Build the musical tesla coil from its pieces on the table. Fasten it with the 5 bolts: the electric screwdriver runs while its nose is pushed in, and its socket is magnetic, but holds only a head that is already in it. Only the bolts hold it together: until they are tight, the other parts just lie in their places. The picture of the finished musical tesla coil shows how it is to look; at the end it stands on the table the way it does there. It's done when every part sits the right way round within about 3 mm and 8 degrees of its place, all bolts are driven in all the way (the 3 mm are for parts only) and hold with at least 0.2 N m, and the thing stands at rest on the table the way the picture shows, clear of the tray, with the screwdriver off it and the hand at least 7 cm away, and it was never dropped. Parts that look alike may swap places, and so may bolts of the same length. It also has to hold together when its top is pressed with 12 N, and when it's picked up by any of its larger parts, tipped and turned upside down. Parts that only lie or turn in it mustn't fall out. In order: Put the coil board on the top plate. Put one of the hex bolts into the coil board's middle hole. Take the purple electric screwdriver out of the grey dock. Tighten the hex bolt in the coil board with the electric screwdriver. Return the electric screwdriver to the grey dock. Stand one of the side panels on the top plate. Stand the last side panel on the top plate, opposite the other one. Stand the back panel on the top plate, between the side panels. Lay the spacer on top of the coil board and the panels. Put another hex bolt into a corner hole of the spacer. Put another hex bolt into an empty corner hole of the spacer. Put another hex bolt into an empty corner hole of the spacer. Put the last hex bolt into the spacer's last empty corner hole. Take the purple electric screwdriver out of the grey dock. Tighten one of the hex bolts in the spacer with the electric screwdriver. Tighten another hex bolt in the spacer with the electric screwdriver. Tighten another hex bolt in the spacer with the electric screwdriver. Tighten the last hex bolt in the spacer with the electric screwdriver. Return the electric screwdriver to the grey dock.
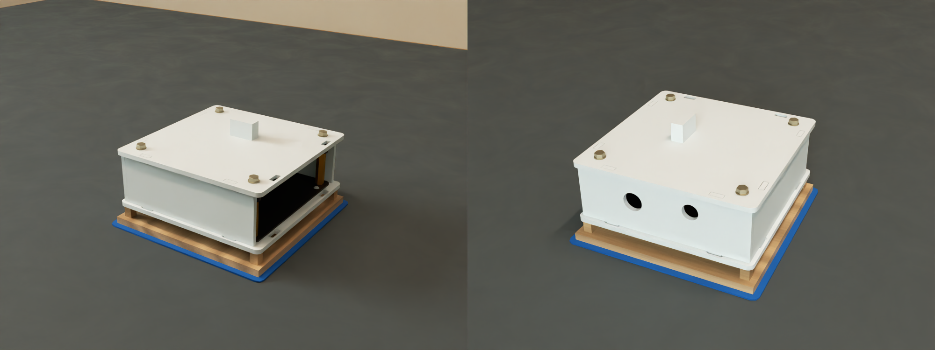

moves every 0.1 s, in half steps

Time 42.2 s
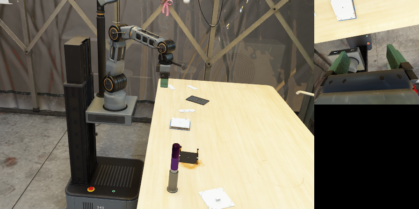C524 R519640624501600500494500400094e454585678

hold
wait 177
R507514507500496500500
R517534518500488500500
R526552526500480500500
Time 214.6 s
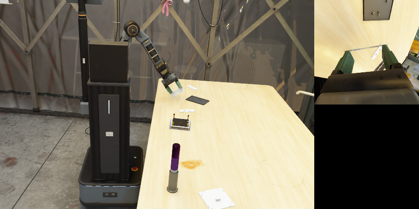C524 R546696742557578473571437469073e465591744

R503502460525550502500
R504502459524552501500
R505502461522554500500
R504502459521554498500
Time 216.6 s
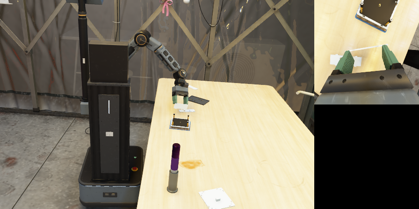C524 R551698689503582442409478464073e484602729

R505502446491552475500
R505502446491550475500
R503502450490544478500
R503502457491538479500
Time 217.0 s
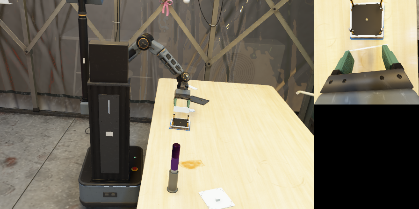C524 R551699678495578437400494500073e489607725

R502502467492528484500
R502502477493520490500
R501500490496510493500
hold
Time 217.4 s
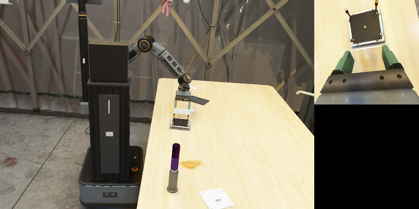C524 R552699673493576435401502513073e491609723

R500500500500500500500
hold
R500500500
hold
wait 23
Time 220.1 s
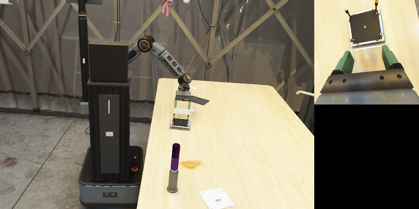C524 R552699673493576435401502513073e491609723

R499502498502500499500
R499506491504500499500
R497508485504500499500
R497510481506500498500
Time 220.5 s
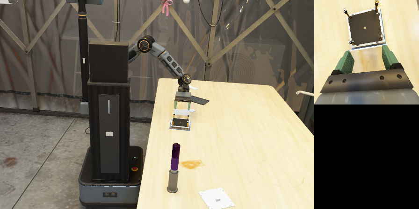C524 R551701671493578437401502513073e490610722

R496512483506498498500
R497510485504498499500
R498506489504500499500
hold
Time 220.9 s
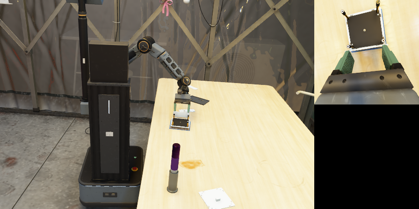C524 R551702668494580440401502513073e490610719

R499500498
hold
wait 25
R500502500
R502506499
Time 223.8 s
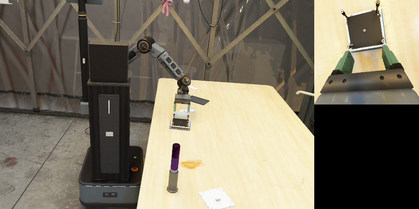C524 R551703668494580440401502513073e490610719

R502506499
hold
R499502498
R501504497
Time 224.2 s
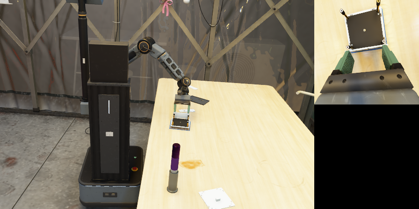C524 R551704668494580440401502513073e491611719

R502506499
hold
R500500500
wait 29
R498500501
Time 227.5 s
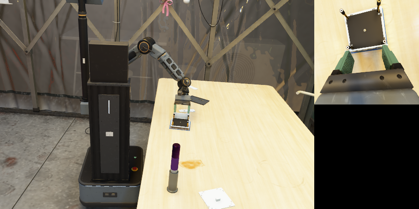C524 R551704668494580440401502513073e491611719

R497500502
R497502502
hold
R500502500
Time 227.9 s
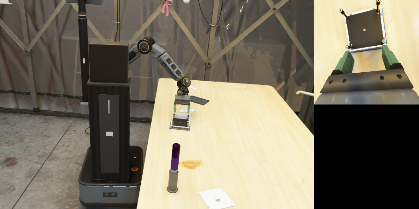C524 R551704668494580440401502513073e491611719

hold
R502500499
R502502499503500501500
R500502500
R498500501
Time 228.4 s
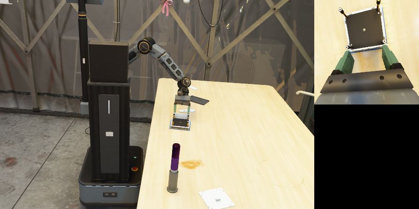C524 R551705668494581441401502513073e491611719

R497500502
R498500501
R500502500
hold
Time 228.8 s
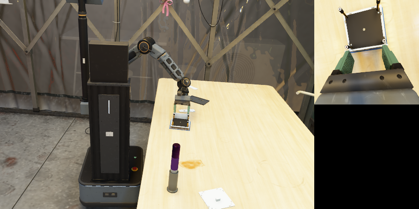C524 R551705668494580441401502513073e491611719

R503502501
hold
hold
R500502500
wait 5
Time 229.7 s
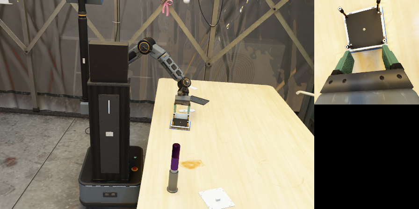C524 R551705668494580441401502513073e491612719

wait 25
R498500501
hold
R497500499500500500500
hold
hold
hold
hold
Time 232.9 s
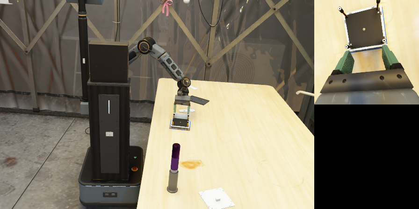C524 R551705668494580441401502513073e491611719

hold
R499500498498500501514
R499500498498500501506
hold
hold
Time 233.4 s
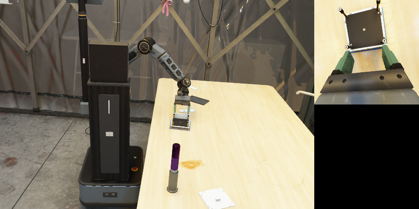C524 R551705668494580440401502513073e491611719

hold
hold
R499498503503500501500
R502496506506500501500
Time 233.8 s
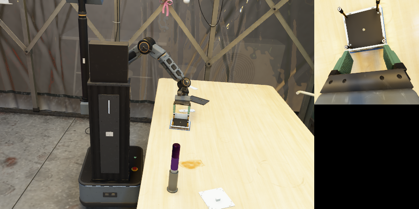C524 R551705668493580441401501513079e491611719

R502494506
R502496506504498499500
R501498504
R501498502
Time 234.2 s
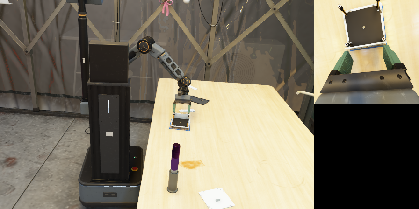C524 R551704669494582443401501512079e491611719

hold
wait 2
R500502500
R500506500
R500508500
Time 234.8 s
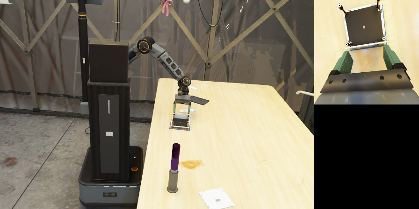C524 R551704669494582443401501512079e491611719

R500510500
R501510502
R501512502
R500512500
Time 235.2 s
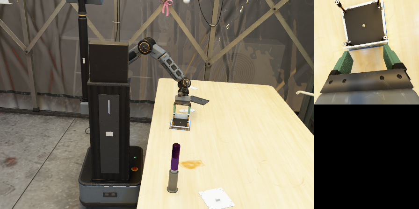C524 R551707670494582443401501512079e492612719

R499512498
R497510499
R498510501
R500508500
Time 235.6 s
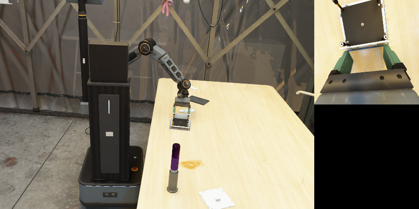C524 R551709669494582443401501512079e493613718

R499506496
R498506494
R498504494
R499502496
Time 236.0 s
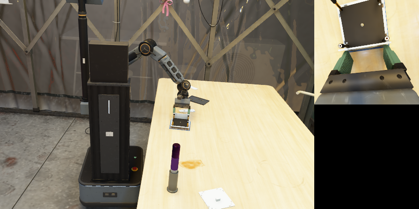C524 R551710668494582443401501512079e493614718

R499500496
R499500496
R500500500
hold
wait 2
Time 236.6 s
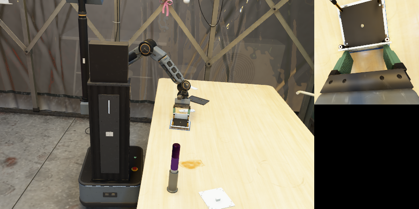C524 R551710668494582443401501512079e493614717

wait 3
R501496502
R502490506
R501482509501500502500
R501472509
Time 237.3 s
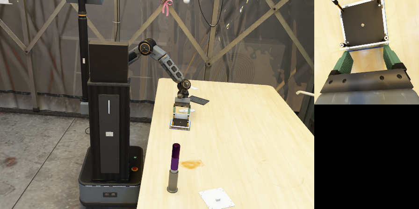C524 R551708669493582444401500512079e492613718

R503464508
R502460506
R501464504
R499470503
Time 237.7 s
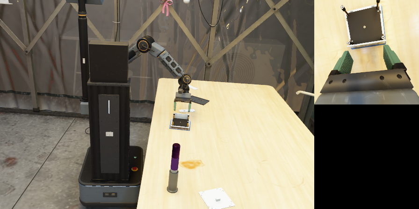C524 R551700670493582444401500512079e489609720

R499482503
hold
hold
hold
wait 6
